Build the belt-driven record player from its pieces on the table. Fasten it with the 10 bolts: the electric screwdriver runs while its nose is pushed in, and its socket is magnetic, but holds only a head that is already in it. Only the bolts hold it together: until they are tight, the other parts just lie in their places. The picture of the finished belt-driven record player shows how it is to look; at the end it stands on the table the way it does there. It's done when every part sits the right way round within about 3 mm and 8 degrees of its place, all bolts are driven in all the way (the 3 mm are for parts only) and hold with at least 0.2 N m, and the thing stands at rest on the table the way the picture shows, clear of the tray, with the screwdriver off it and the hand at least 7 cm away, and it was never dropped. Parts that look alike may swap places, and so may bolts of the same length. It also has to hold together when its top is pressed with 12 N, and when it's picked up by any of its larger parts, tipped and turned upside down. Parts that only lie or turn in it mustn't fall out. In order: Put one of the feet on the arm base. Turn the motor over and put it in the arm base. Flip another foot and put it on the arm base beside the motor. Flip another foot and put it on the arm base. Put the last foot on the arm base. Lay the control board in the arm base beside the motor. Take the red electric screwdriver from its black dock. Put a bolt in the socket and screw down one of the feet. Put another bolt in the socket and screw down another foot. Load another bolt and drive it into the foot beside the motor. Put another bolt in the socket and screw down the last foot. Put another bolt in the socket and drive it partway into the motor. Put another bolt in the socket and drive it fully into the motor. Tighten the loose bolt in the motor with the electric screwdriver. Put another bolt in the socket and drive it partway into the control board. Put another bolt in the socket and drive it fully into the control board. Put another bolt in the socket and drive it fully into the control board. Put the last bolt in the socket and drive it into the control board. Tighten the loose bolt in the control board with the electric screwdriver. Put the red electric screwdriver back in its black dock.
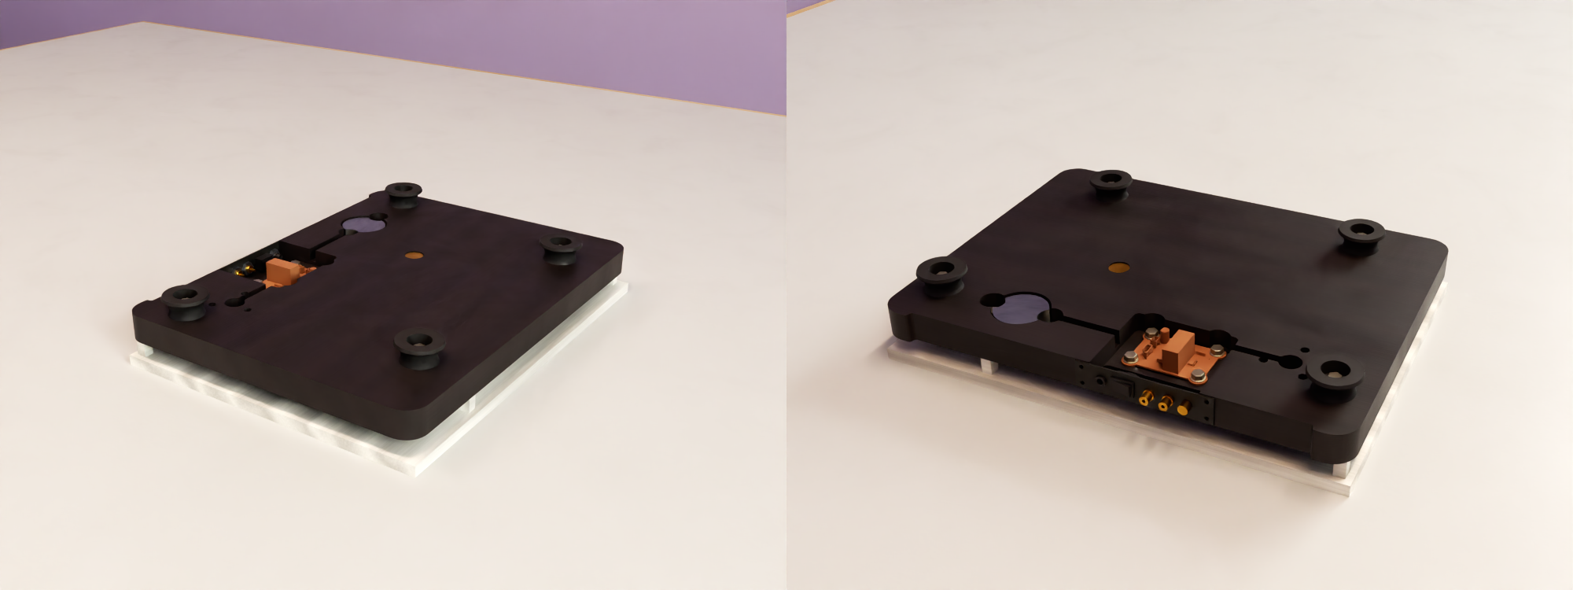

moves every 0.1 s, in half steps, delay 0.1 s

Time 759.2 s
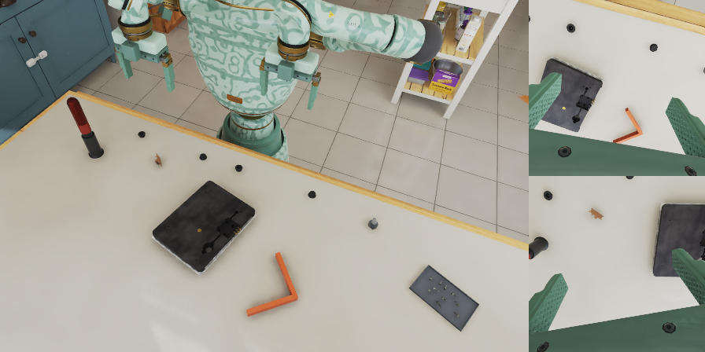C551 R436642437500600500592500462110e389593491 L521645429500600500592500461110e591607435

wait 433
R500502500 L500502500
R500514500 L500514500
R499532498e494532492 L499530498
R499544498e491548489 L499542498e502528499
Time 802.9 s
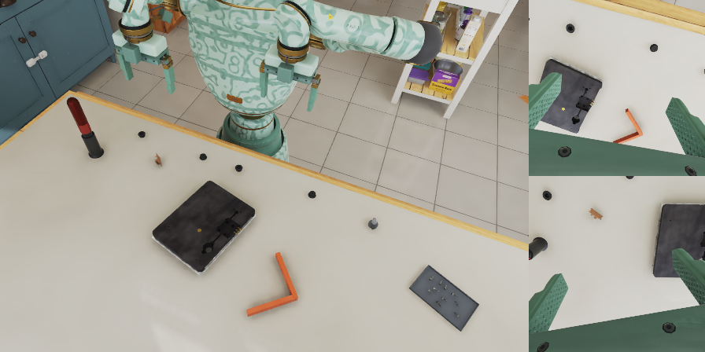C551 R436645437500600500592500462110e388596490 L521648429500600500592500461110e591609435

R499544498e489548489 L500542500
R501526502 L501528502
R503508507 L502512506e502506506
hold
